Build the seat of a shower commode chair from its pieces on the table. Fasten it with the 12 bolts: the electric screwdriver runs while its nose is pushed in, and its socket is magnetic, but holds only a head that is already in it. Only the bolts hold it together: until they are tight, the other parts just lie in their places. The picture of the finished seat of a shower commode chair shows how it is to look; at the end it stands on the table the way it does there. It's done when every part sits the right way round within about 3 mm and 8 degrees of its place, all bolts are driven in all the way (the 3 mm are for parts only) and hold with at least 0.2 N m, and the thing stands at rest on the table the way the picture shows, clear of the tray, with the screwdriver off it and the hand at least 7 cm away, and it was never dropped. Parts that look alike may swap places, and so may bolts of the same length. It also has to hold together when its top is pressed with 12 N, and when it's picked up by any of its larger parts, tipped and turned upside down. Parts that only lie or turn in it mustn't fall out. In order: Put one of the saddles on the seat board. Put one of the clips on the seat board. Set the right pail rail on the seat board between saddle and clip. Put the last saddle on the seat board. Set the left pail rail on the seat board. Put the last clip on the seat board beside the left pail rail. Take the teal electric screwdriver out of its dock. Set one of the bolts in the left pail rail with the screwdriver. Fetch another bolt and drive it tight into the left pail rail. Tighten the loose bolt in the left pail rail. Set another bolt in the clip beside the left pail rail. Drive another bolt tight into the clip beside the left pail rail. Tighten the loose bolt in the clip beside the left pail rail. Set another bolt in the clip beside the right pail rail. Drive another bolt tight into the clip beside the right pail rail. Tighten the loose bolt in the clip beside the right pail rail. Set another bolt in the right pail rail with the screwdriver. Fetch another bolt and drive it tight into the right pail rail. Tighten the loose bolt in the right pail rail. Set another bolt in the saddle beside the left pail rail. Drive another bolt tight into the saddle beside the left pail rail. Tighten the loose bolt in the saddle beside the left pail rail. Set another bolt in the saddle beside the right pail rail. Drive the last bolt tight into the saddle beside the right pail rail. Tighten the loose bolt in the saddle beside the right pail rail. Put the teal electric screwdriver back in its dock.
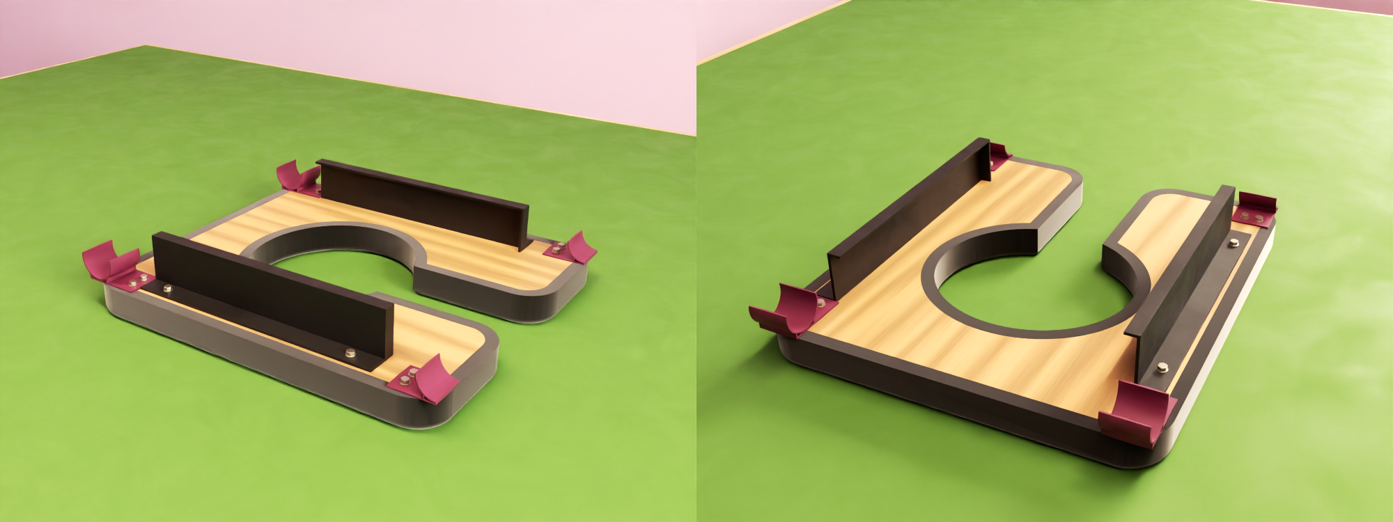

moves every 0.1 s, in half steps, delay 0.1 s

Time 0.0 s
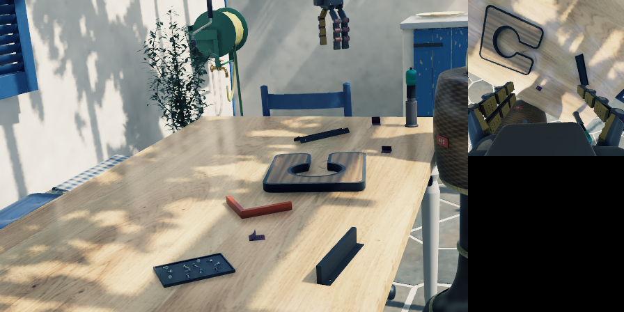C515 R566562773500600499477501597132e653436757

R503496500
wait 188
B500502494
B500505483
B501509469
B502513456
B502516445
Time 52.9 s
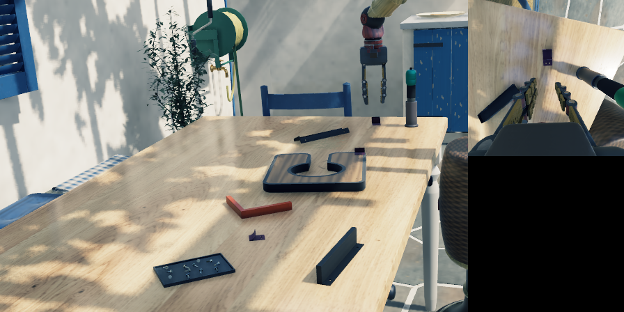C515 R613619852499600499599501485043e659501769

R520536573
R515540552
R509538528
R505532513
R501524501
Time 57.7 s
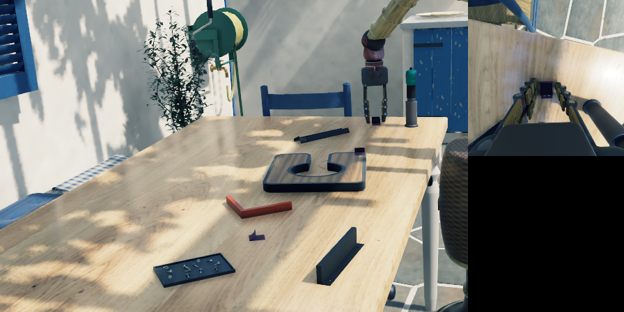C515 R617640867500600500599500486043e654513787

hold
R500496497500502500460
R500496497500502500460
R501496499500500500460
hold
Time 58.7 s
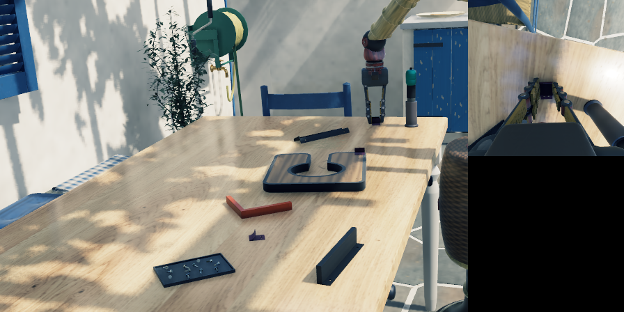C515 R617640867500600500599500485029e654513787

hold
hold
R501494496
R501492496
R501480499
R501468499
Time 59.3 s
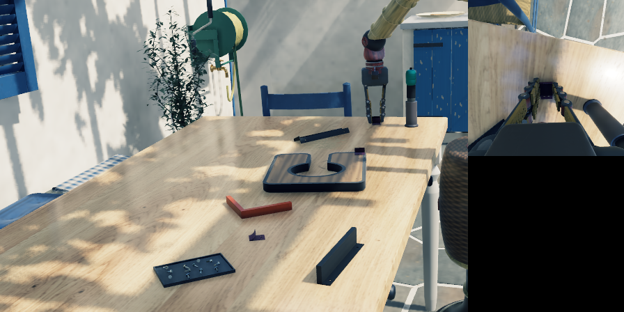C515 R617640866500600500599500485029e654513787

R501462499
R503470497
R501480499
hold
hold
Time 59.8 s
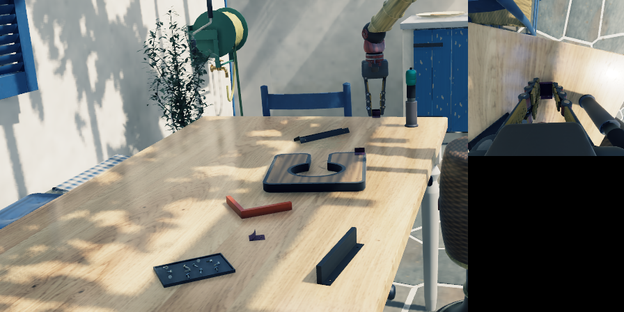C515 R617633867500600500599500485029e655510785

hold
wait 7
R501496496500498500500
R500490492500492500500
R498482482500484500500
R493470466500472500500
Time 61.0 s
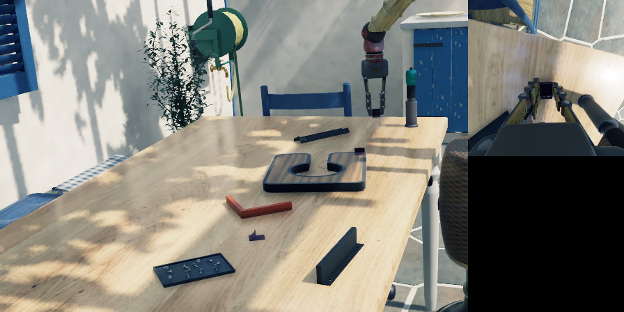C515 R617632866500600500599500489029e655510784

R488462448500462500500
R485462428500454500500
R482466417500450500500
R478470409500452500500
R474476405497454500500
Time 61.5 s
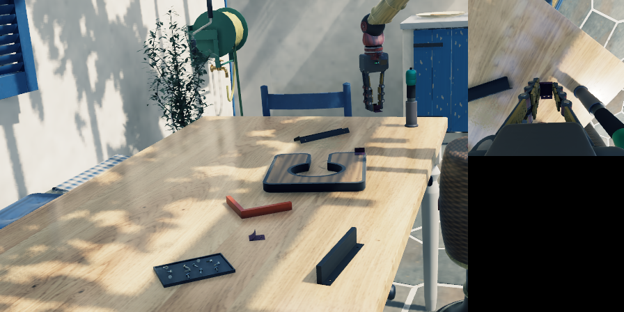C515 R612623847500600501595500532029e658501768

R474482402497454500500
R475484400497456500500
R475480398499458501500
R477478396499458501500
R477482396497458500500
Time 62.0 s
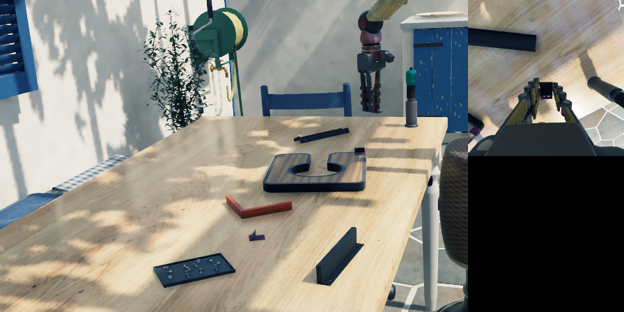C515 R605619823499600501577500563029e662496754

R475486398497458500500
R475488398497458500500
R475488395497458500500
R475490395497458500500e524500462
R474490396497460500500
